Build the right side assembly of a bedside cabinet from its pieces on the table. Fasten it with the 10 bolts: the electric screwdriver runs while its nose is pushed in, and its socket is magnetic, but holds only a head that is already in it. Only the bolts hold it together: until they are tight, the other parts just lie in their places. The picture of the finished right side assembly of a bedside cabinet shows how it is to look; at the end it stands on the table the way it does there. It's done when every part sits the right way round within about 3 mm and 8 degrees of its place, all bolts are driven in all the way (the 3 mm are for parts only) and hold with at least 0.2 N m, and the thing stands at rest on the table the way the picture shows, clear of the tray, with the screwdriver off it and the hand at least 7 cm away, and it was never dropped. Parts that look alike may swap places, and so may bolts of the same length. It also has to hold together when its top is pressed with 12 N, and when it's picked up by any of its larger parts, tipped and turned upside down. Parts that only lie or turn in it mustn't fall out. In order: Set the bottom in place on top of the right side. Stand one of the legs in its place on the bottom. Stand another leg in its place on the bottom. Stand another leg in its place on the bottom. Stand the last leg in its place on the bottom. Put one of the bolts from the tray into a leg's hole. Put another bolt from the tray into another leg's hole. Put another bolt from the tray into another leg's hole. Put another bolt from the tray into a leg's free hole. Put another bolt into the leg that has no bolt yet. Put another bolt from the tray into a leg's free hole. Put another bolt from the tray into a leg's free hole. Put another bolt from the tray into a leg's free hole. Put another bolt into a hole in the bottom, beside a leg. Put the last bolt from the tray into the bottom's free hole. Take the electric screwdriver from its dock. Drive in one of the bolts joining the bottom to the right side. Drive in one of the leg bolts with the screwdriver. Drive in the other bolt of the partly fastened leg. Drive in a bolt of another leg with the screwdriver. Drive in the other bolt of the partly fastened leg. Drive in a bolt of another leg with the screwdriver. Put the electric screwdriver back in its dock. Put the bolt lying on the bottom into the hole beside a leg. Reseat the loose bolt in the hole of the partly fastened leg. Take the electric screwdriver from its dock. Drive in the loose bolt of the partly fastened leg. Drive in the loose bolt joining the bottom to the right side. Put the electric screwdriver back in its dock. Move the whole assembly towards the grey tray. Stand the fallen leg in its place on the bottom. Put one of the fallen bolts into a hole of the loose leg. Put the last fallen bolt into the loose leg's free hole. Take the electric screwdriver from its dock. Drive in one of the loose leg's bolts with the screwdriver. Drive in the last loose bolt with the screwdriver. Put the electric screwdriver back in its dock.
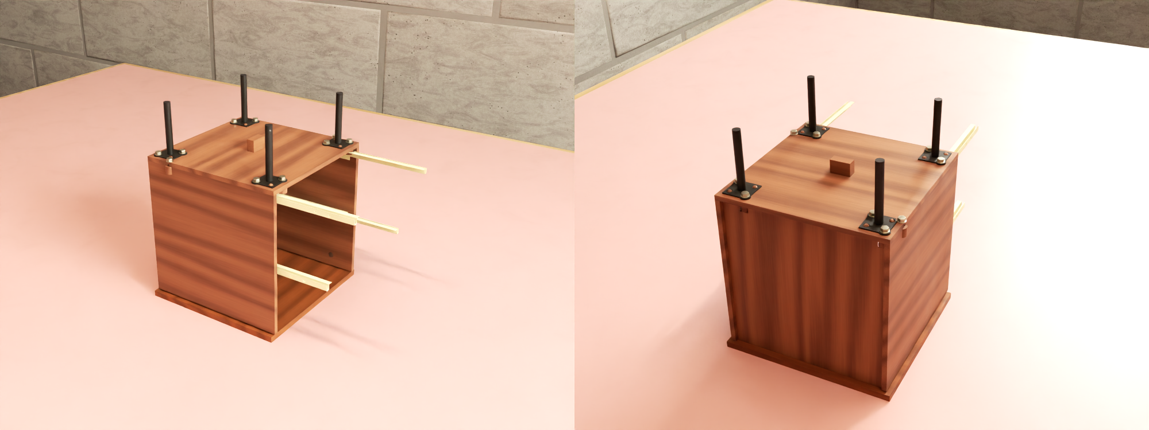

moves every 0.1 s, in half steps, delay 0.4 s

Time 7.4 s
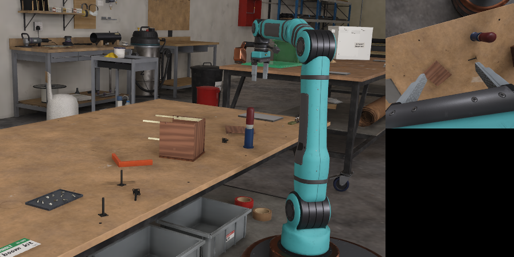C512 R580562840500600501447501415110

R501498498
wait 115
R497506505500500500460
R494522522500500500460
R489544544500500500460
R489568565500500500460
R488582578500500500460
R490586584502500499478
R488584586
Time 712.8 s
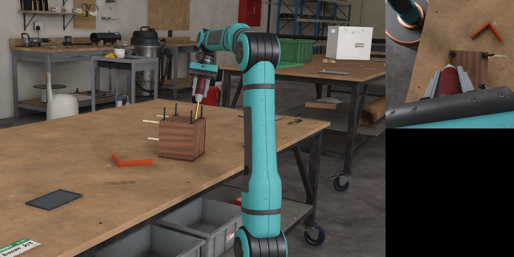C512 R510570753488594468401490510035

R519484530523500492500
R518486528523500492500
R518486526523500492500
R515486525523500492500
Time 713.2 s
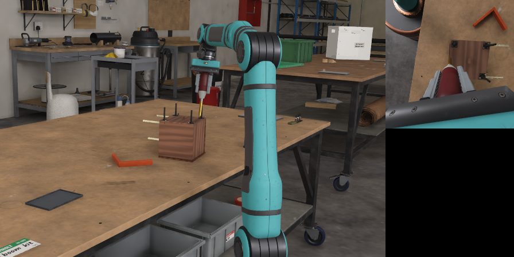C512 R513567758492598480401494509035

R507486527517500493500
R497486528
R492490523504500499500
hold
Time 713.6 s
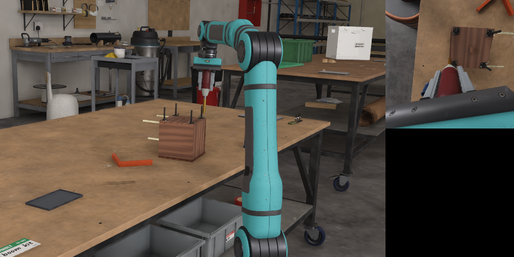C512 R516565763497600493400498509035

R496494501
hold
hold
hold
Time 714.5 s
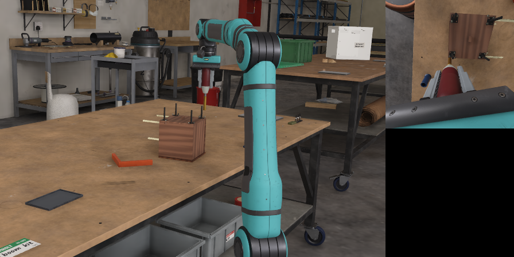C512 R516564769500600501400500509035

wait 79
R501496498
R501506498
R504516501
R507522504495500505500
R511520509491500513500
R518514512485500521500
R522510513482500524500
R525506514481500528500
R528506517477500531500
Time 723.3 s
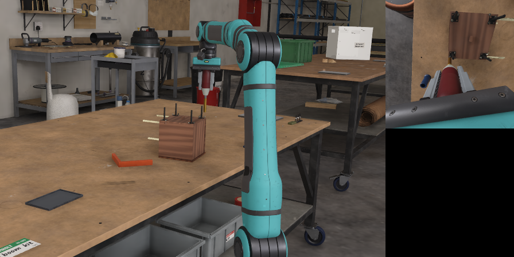C512 R516566770500600500400500509035

R528508519475500532500
R528508517475500532500
R517506510483500523500
R509504502
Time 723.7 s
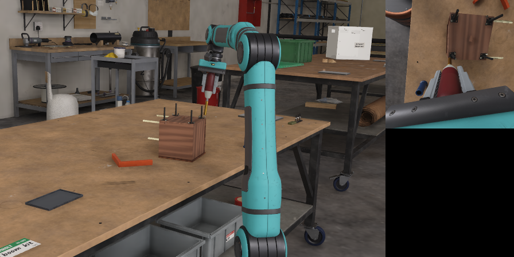C512 R520569772486599490401487509035

R501502496
R501502496
R499500498502494501500
R499500498505486503500
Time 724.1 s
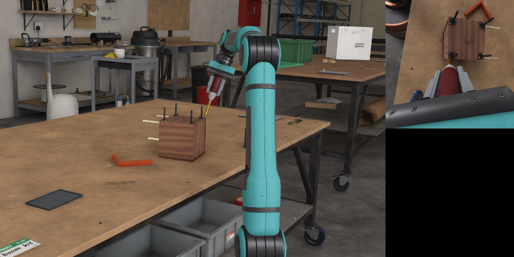C512 R524571776469592478405471512035

R499502496510474506500
R499504496513466509500
R499504496517460508500
R496500495517460508500
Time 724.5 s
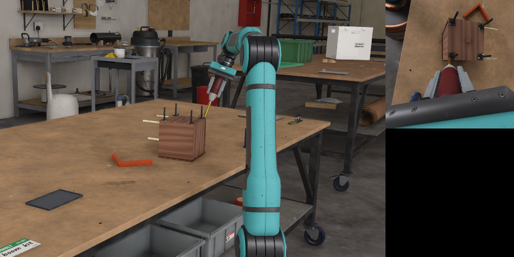C512 R524572775467592477406469512035

R496498493516460506500
R495498491514466505500
R494498491508488498500
R493498489499514490500
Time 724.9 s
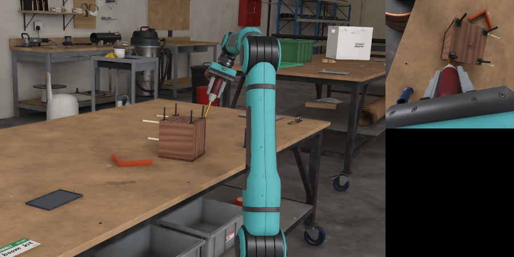C512 R524573775468592477406465493035

R494498491492536486500
R496498493488542487500
R496500495487544489500
R499500496487544491500
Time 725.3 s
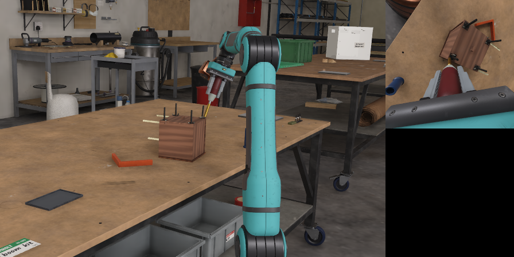C512 R523573775470593479411465471035

R499500496487544491500
R499500496487544491500
R499500496487544491500
R499500496487544491500
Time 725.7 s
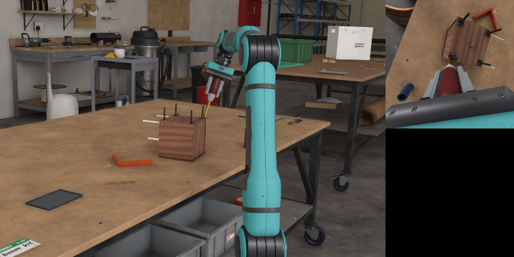C512 R523572774473594481404471494035

R499500496487544491500
R499500496487544491500
R499500496487544491500
R499498496487542491500
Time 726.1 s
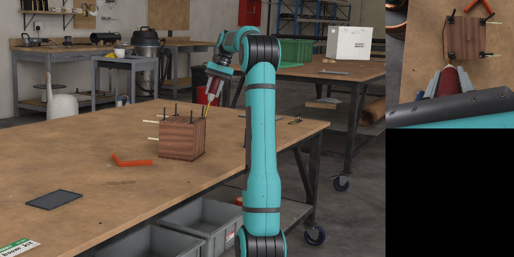C512 R523572774473594481405477521035

R496498495496526493500
R494496493504504493500
R491494490513482494500
R491492490517472493500
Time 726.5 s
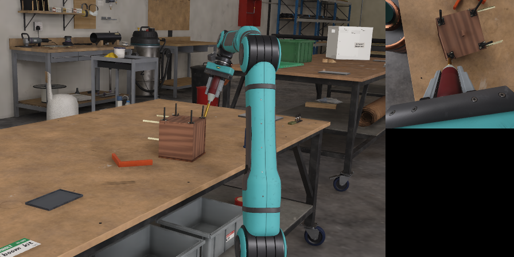C512 R523572775473594480413485546035

R489492489518468491500
R488490487520466488500
R486490485519466487500
R487492483519466487500
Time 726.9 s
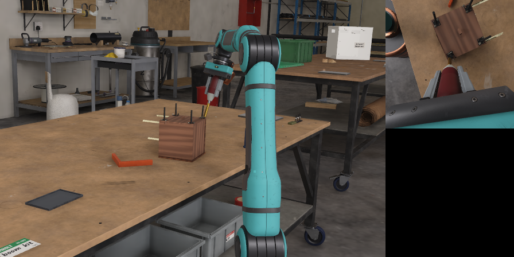C512 R522572774476596482416489552035

R485492483519468485500
R487492483517470485500
R486494485514474484500
R489494489513480486500
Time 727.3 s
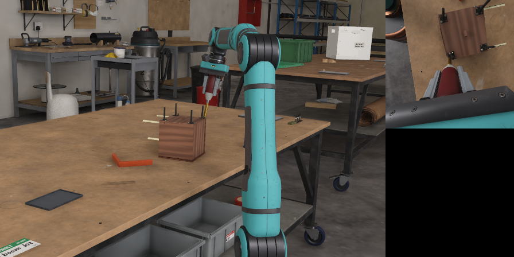C512 R520571772485598489406490533035

R492494492508488490500
hold
R501494498
hold
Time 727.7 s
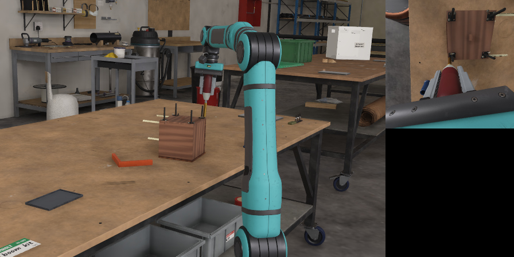C512 R517571770496600498401496515035

hold
hold
hold
hold
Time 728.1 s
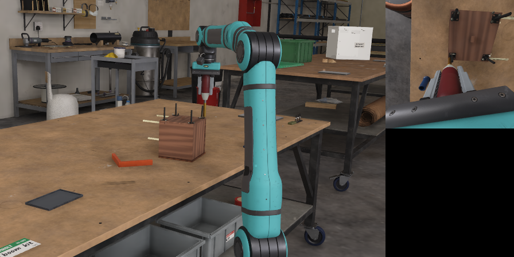C512 R516570770500600500400500509035

hold
hold
hold
hold
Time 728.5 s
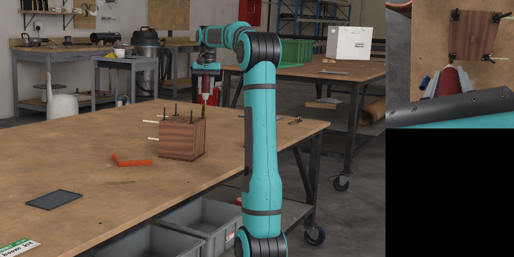C512 R516570770500600500400500509035

hold
hold
hold
hold
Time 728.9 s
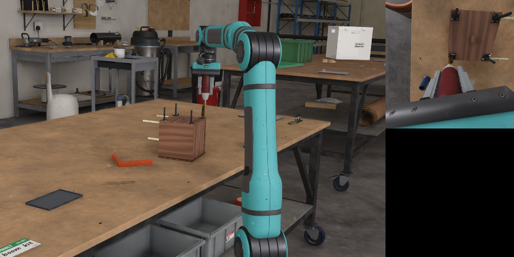C512 R516570770500600501400500509035

hold
hold
hold
hold
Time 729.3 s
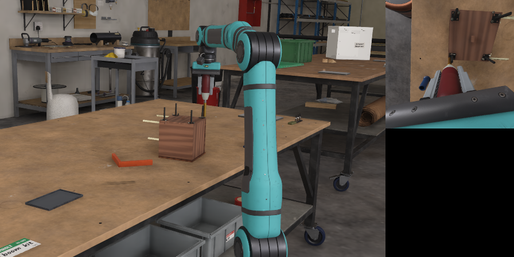C512 R516570770500600500400500509035

hold
hold
hold
hold
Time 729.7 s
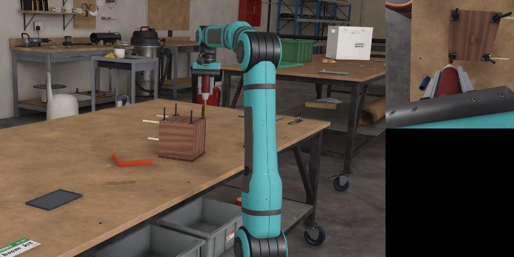C512 R516570770500600500400500509035

hold
hold
hold
hold
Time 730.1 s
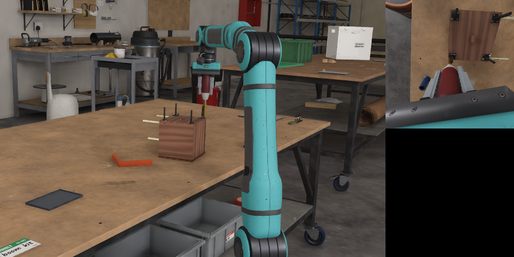C512 R516570770500600500400500509035

hold
hold
hold
hold
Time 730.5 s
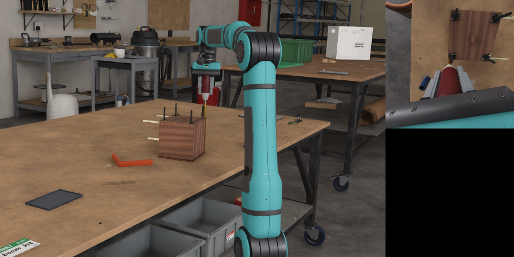C512 R516570770500600500400500509035

hold
hold
hold
hold
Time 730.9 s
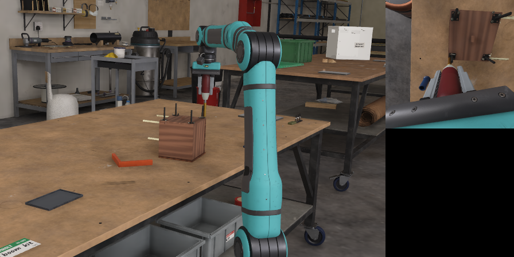C512 R516570770500600500400500509035

hold
hold
hold
hold
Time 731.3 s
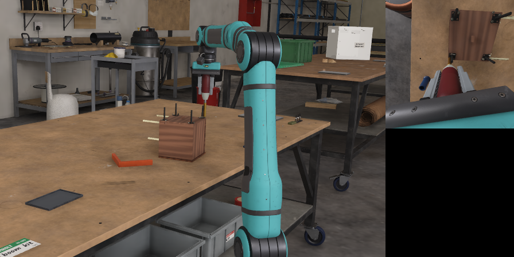C512 R516570770500600500400500509035

hold
hold
hold
hold
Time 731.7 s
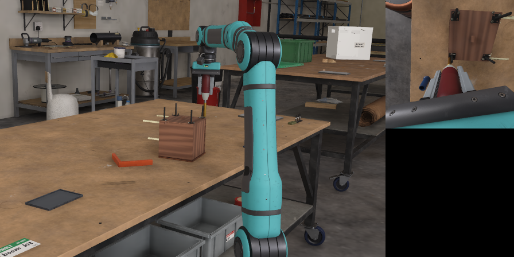C512 R516570770500600500400500509035

hold
hold
hold
hold
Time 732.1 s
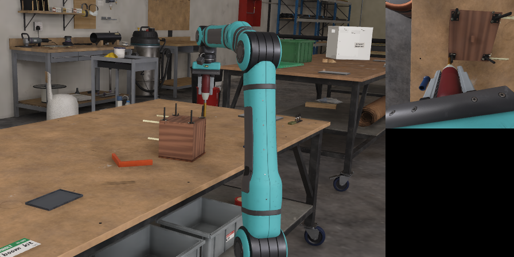C512 R516570770500600500400500509035

hold
hold
hold
hold
hold
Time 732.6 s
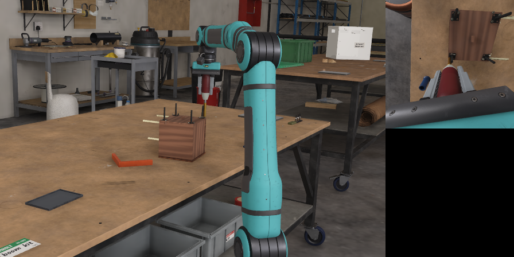C512 R516570770500600500400500509035

hold
hold
hold
hold
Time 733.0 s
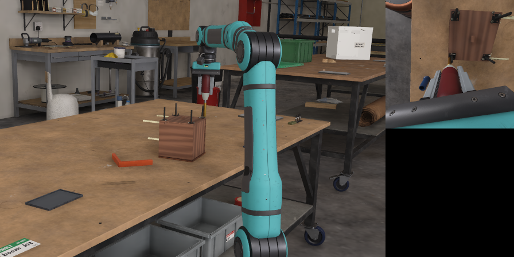C512 R516570770500600500400500509035

hold
hold
hold
hold
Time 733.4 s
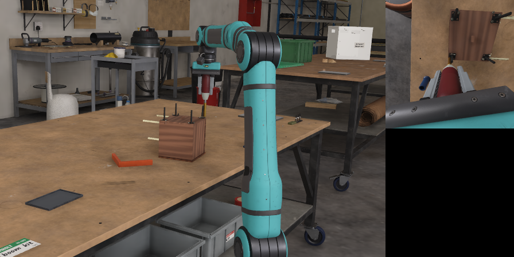C512 R516570770500600500400500509035

hold
hold
hold
hold
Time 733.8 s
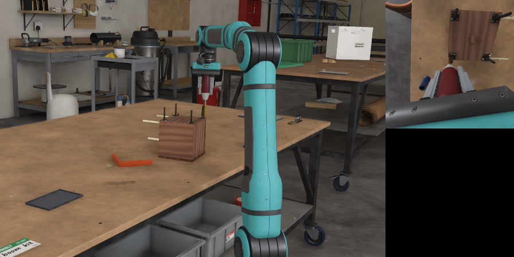C512 R516570770500600500400500509035

hold
hold
hold
hold
hold
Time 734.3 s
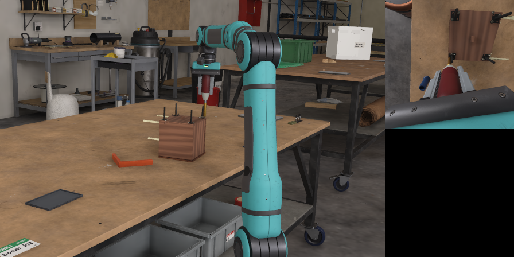C512 R516570770500600500400500509035

hold
hold
hold
hold
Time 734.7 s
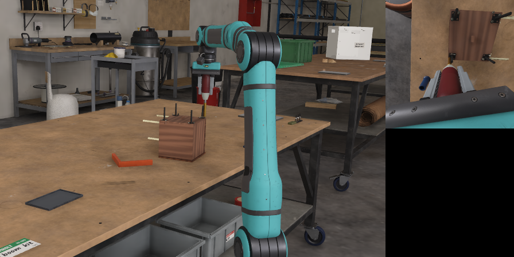C512 R516570770500600500400500509035

hold
hold
hold
hold
